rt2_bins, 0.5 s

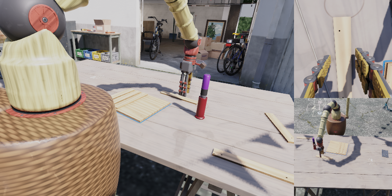R 748 -174 54, -1 0 -100, -98 19 1, 52. Base. Camera -223 -411 437, 82 41 -41, 46 -89 4

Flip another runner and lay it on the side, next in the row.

0 129 133 112 128 128 128 155 128 128 128
